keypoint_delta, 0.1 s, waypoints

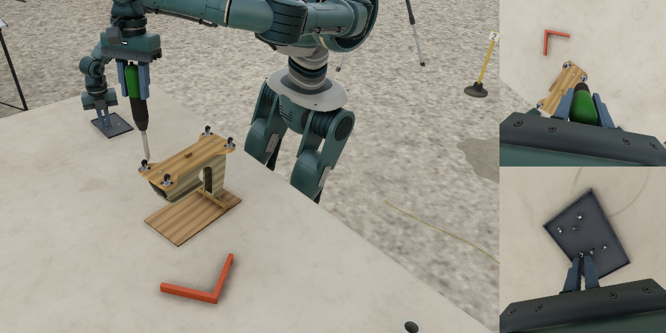R -502 773 1293, 0 100 1, 94 -1 33, 8. L -241 415 823, -4 99 -13, -95 0 31, 34. Base. Camera 800, 0 60 80, 100 0 0

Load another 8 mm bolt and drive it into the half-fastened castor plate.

R500500500495500498504499501 L500498501533499489469499510 B500500500
